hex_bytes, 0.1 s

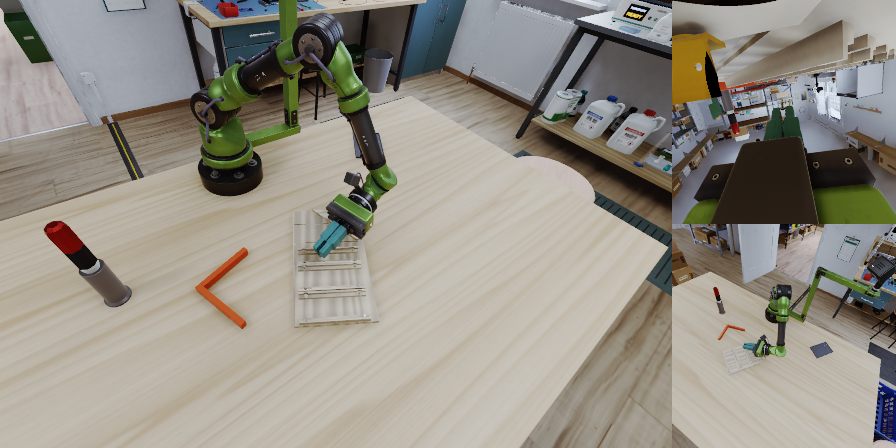R 11 512 388, -60 28 -75, 78 1 -62, 6. Camera 584, 6 74 67, 100 -8 0

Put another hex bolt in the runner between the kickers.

83580884C8417D781BFF4
